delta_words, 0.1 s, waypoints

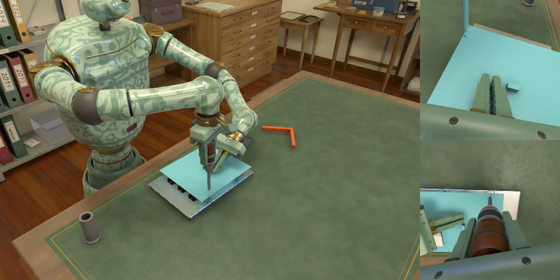R -9 576 751, 1 100 0, -51 0 -86, 38. L 10 714 859, -54 58 -61, -75 0 66, 5. Base. Camera 775, 0 57 82, 100 1 0

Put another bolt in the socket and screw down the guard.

R down 4 near 4 close 10 L down 3 tipaway 0 open 3
